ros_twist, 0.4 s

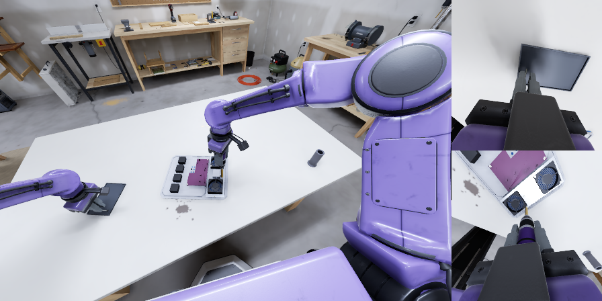R 483 -83 195, 0 0 -100, 77 -63 0, 32. L 468 440 39, 2 7 -100, 96 -29 0, 9. Base. Camera 127 -17 660, 64 -15 -75, -22 -97 0

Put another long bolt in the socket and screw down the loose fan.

right_twist: {linear: {x: -0.001, y: 0.001, z: -0.019}, angular: {x: 0.00, y: 0.00, z: 0.00}}
right_gripper: {position: 0.000}
left_twist: {linear: {x: 0.000, y: 0.000, z: 0.000}, angular: {x: 0.00, y: 0.00, z: 0.00}}
left_gripper: {position: 0.010}
cmd_vel: {linear: {x: 0.000, y: 0.000}, angular: {z: 0.000}}
